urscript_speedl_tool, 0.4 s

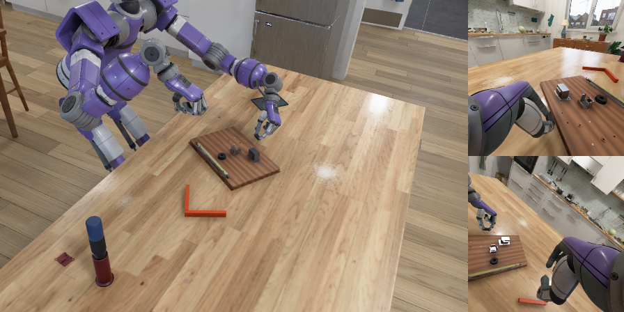R -83 681 1059, 0 100 0, 97 0 -25, 10, tips 17 29 107, 18 65 108, 7 43 75, -10 40 66. L 169 912 1309, -47 83 -29, -53 0 85, 4, tips 15 -34 124, 15 -60 125, 7 -45 63, -10 -43 56. Base. Camera 1717, 5 62 79, 100 -8 0

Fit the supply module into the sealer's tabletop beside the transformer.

speedl(in_tool([0.000, 0.000, 0.000, 0.00, 0.00, 0.00]), a=5) # right
rq_move(230) # right
set_thumb([0.000, 0.000, 0.000]) # right
set_index([0.000, 0.000, 0.000]) # right
set_middle([0.000, 0.000, 0.000]) # right
set_ring([0.000, 0.000, 0.000]) # right
speedl(in_tool([-0.023, 0.052, -0.021, -0.01, -0.77, 0.01]), a=5) # left
rq_move(255) # left
set_thumb([0.000, 0.000, 0.000]) # left
set_index([0.000, 0.000, 0.000]) # left
set_middle([0.000, 0.000, 0.000]) # left
set_ring([0.000, 0.000, 0.000]) # left
set_base([0.000, 0.000, 0.000])
